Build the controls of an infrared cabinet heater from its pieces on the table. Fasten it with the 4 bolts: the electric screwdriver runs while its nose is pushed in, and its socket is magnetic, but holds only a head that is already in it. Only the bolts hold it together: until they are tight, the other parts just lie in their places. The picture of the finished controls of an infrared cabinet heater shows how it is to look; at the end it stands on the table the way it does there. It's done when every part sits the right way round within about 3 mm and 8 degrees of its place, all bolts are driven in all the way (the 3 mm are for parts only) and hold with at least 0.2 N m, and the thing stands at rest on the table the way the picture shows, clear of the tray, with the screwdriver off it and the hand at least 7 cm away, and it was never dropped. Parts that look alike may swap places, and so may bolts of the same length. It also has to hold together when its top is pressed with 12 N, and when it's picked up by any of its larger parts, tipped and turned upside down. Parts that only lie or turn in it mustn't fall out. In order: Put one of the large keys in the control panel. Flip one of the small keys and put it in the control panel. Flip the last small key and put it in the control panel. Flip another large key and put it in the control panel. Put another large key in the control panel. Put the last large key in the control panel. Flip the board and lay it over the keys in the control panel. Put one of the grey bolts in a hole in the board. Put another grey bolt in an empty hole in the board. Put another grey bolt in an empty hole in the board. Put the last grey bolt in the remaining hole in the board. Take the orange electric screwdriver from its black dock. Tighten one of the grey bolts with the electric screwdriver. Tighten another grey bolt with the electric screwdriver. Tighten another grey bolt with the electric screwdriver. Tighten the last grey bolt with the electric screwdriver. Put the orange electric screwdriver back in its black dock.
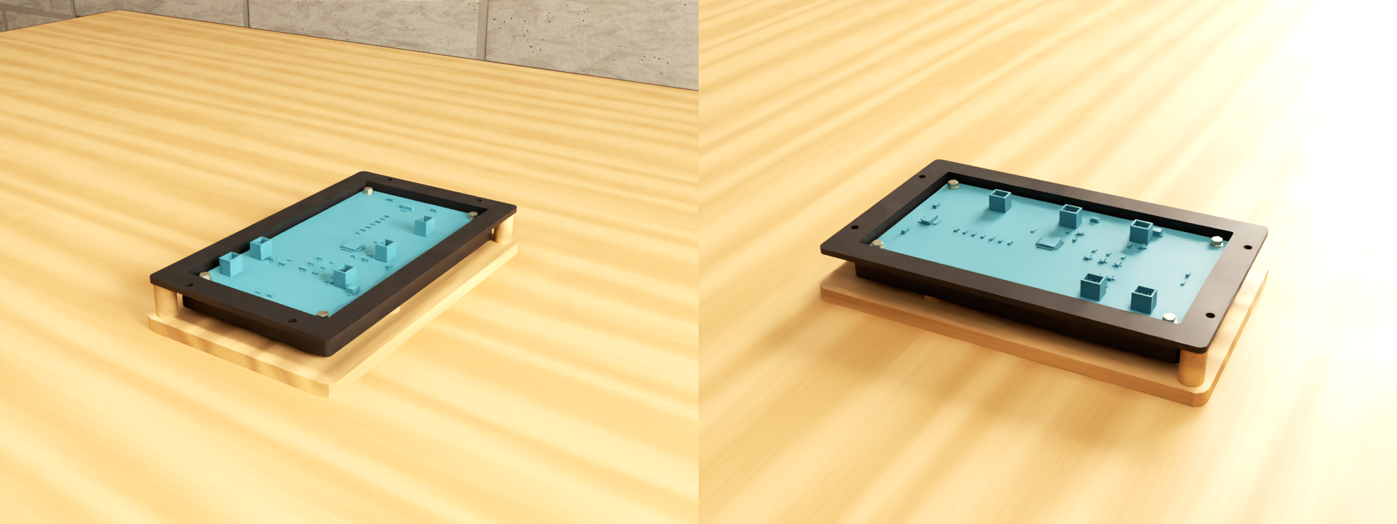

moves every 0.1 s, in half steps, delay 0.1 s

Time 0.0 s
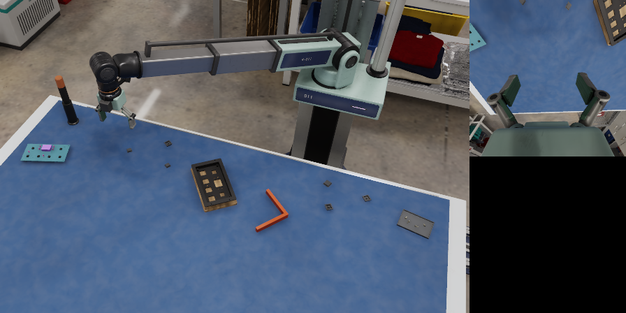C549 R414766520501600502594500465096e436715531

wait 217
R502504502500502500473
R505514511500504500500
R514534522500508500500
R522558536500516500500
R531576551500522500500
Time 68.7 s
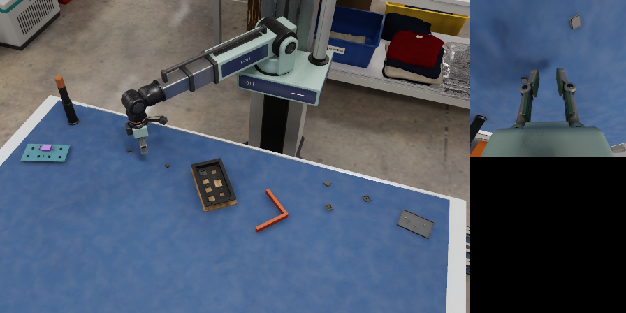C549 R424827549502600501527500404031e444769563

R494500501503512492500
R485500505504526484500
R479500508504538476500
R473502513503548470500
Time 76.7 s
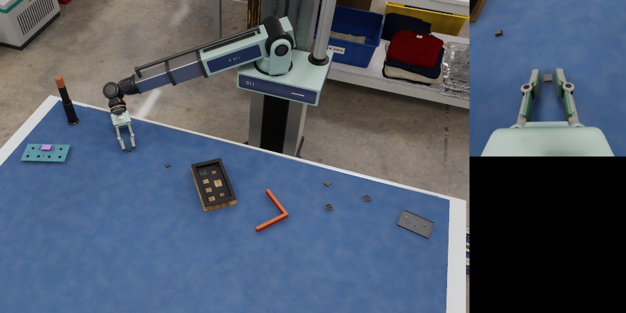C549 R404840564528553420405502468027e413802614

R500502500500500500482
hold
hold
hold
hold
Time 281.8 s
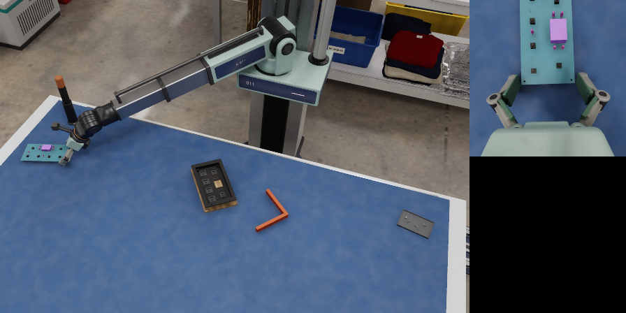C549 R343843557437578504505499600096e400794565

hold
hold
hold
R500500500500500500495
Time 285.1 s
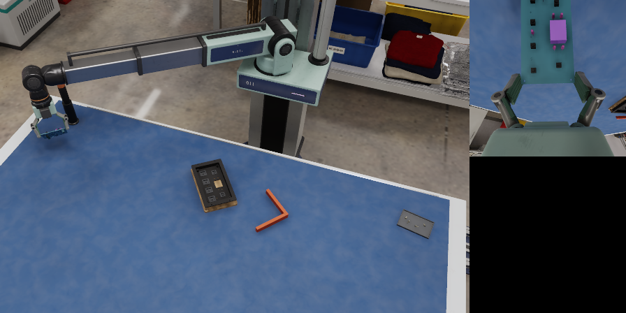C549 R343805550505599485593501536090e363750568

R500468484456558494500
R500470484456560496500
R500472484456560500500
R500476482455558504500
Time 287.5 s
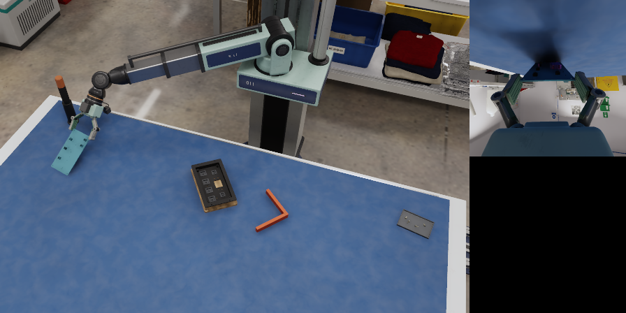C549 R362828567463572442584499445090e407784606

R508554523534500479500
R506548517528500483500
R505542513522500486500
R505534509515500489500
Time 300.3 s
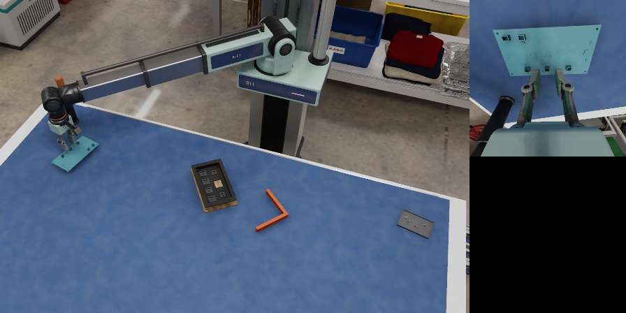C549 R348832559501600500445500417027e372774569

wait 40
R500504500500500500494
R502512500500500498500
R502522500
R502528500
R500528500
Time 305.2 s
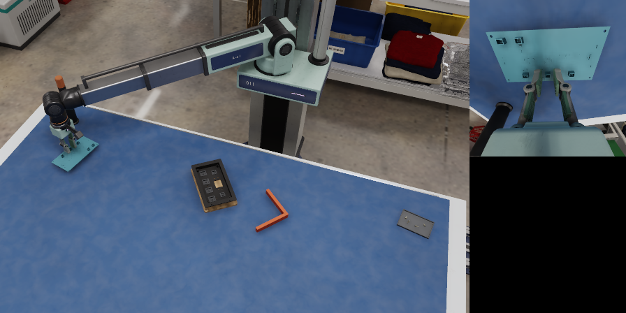C549 R348837559502600500445501417020e371778569

hold
hold
hold
hold
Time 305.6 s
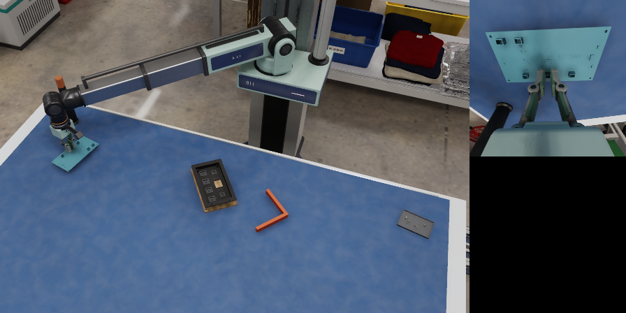C549 R348838559502600500445501417009e371779569

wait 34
R500496500
R500486500
R504470498
R517450496500498500500
R535442490500494500500
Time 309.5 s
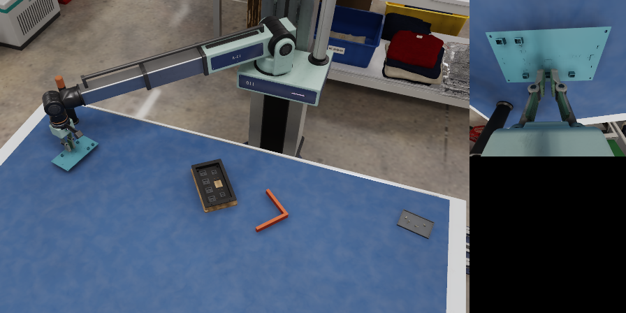C549 R348836559502600500445501417009e372777569

R570454479500486500500
R602474470500482500500
R622490462500478500500
R629496461500478500500
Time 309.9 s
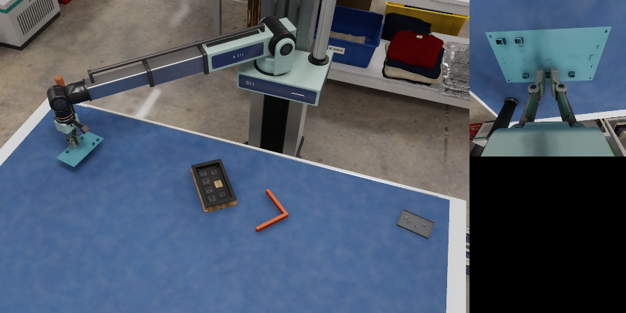C549 R358828556502600500450501413009e381770566

R629496461500476498500
R626496463500478498500
R626498463500478498500
R624498462500478500500
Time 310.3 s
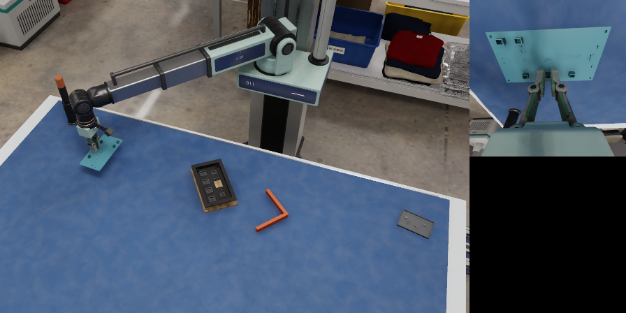C549 R379827549502600500462501407009e402769561

R625498460500476500500
R623498456500476500500
R623498452500478498500
R625498452500478498500
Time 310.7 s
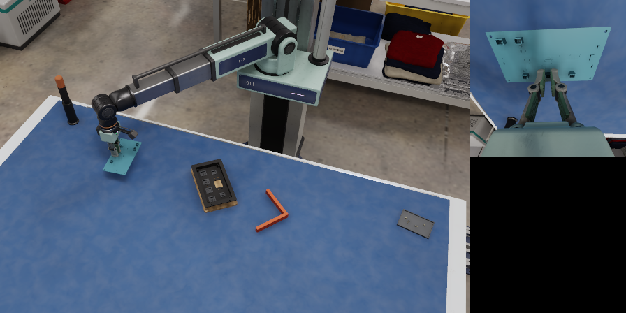C549 R400827543501600501475501403009e422769556

R627498457500478498500
R627498459500476500500
R627498459498476500500
R627498459498476500500
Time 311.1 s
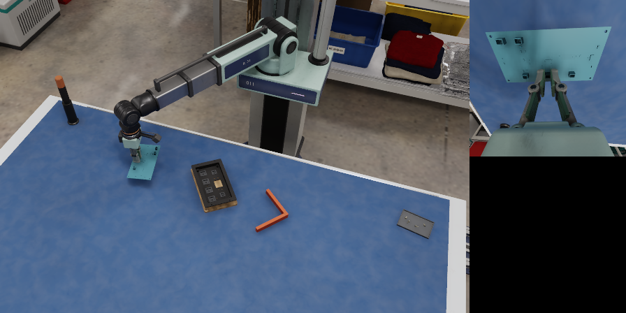C549 R421827535501600501488502401009e441769550

R625498456500478498500
R625500456500478498500
R623500458500478498500
R625500460500478500500
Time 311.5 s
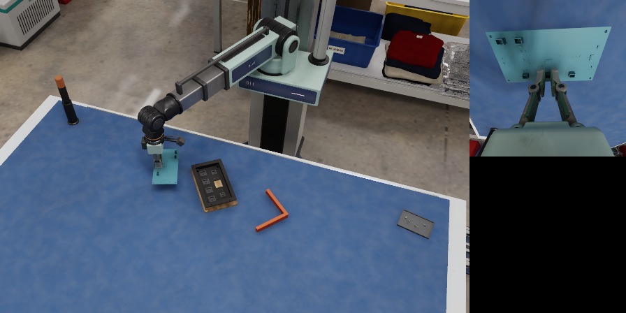C549 R440826528501600501500501400009e461768545

R627500459500476500500
R629500455500476500500
R627498455498478498500
R619500458498480498500
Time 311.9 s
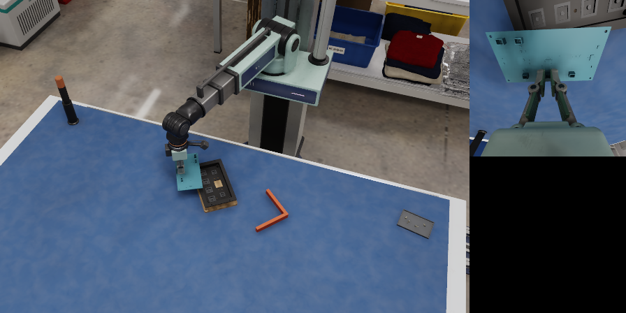C549 R461827521501600502513502401009e479768540

R602510466498482498500
R579520476500486498500
R548528485
R523528492
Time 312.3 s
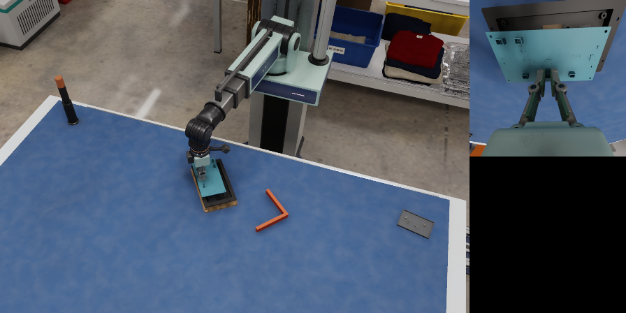C549 R482828514501600501526501403009e495769536

hold
R502508498
hold
hold
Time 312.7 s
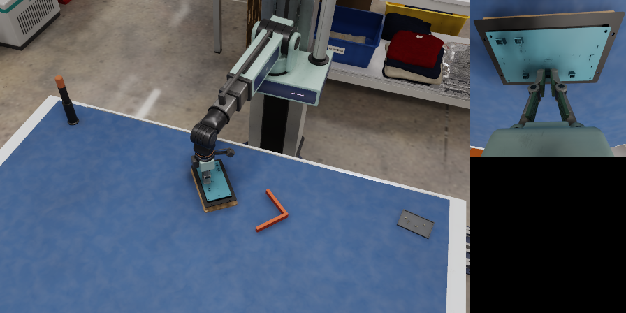C549 R485831513501600502527501404009e497772535

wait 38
R500504500
R500510500
R500512500
R500512500
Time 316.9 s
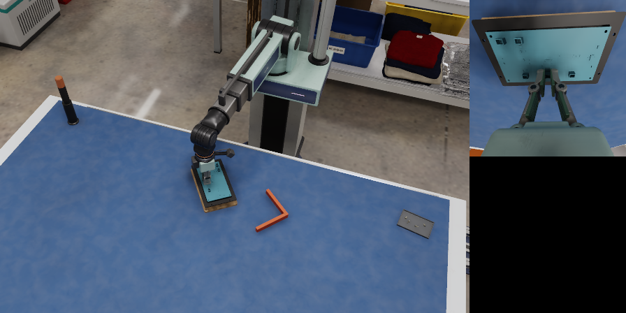C549 R485832513501600502527501404009e497773535

R500512500
R500512500
hold
R500506500
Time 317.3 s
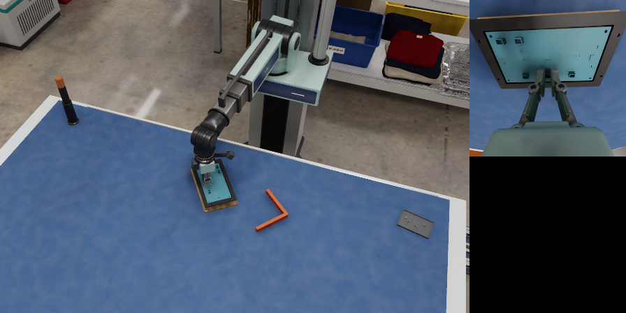C549 R485834513501600502527501404009e497775535

R500504500
R500504500
hold
R500502500
hold
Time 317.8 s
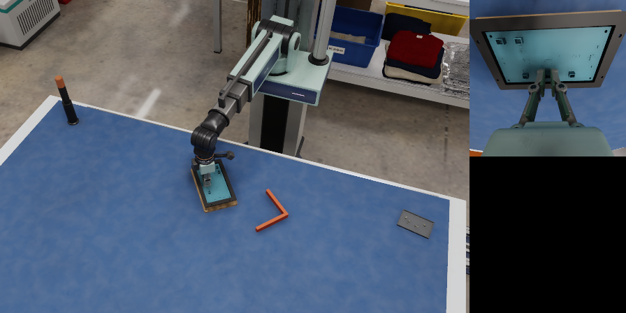C549 R485835513501600502527501404009e497775535

hold
hold
hold
hold
hold
hold
hold
hold
R500502500500500500500
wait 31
R500504500500500500515
R500504500500500500507
hold
hold
hold
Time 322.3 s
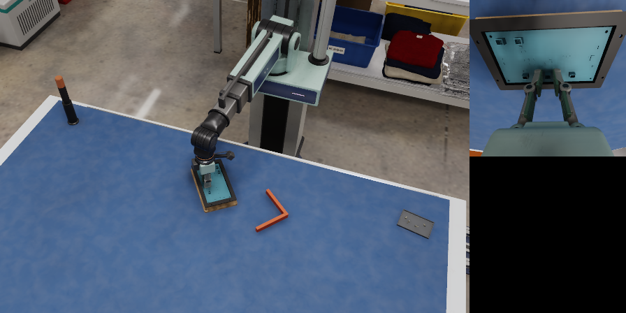C549 R485835513501600502527501404015e497776535

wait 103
R498500500
R498492500
R496480500
R517468496500502500500
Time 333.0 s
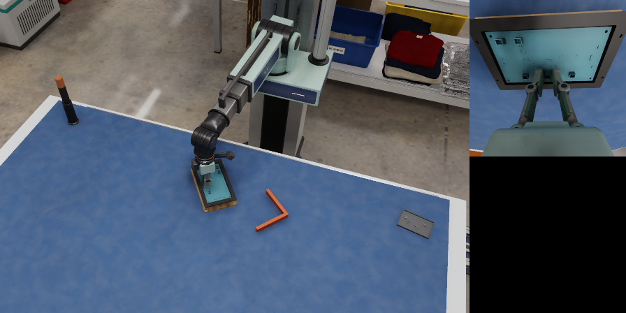C549 R485835513501600502527501404017e497775535

R547462491500504500500
R584470482500508500500
R609484477500510500540
R623498474500512500540
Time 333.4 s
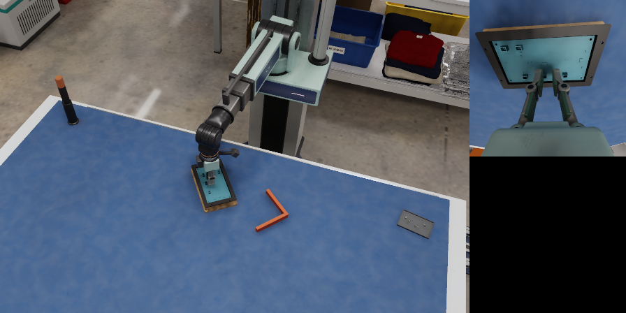C549 R491830512501600502525501403016e502771534

R629506475500512500540
R631506475498514498528
R634502471498514498500
R634498469498514498500
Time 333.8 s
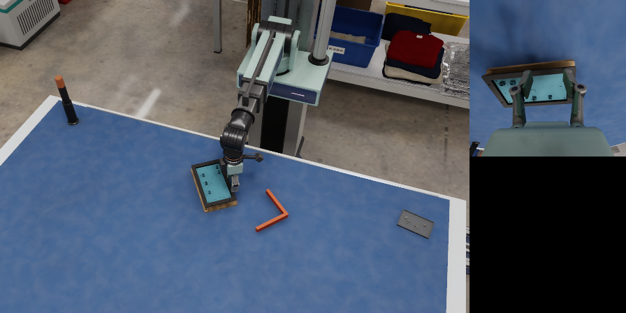C549 R509829508500600502519502402056e520771531

R632498469500512498500
R630500471500512498500
R628502471500512498500
R628504471498514498500
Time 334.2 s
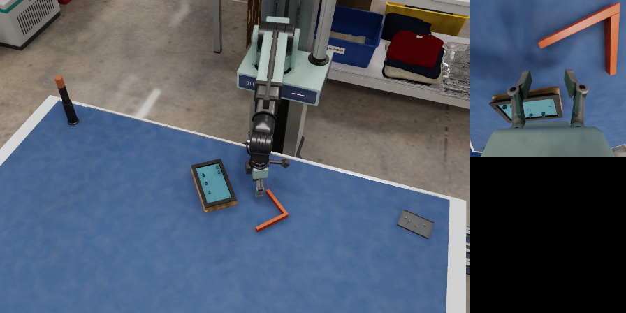C549 R534829502501600501510501401060e538771527

R630506471498514498500
R629504475498514498500
R627502477500512498500
R627502477500512498500
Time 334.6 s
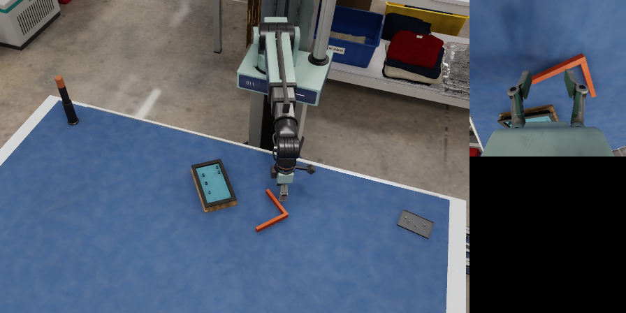C549 R553830498501600501503501400060e555771522

R629502475500512498500
R631502475500514498500
R631500475500514498500
R631500473500512498500
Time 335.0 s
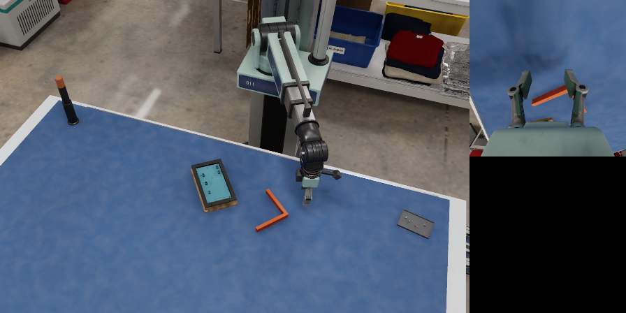C549 R577830493501600501495501400060e573772518

R632500469500512500500
R630498469498512500500
R628496469498514498500
R628496471500514498500
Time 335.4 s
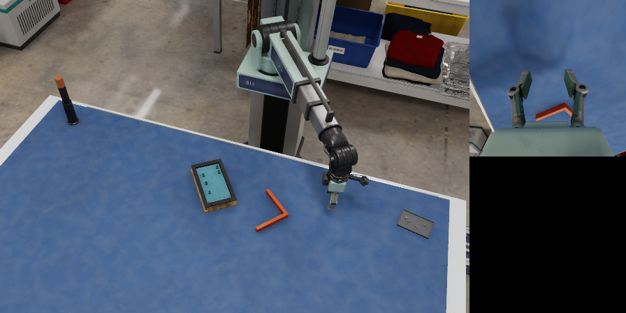C549 R599830488501600501487501401060e592772512

R627498475500514498500
R629502475500512498500
R627502473500512498500
R630502471500512498500
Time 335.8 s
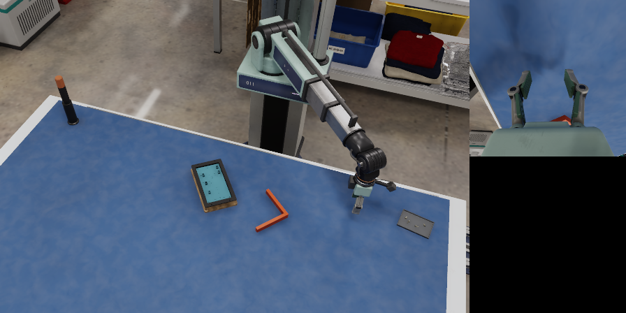C549 R620830483501600500480501402060e611771506

R631502473500514500500
R629504477500514500500
R627504477500512500500
R613504479500510498500
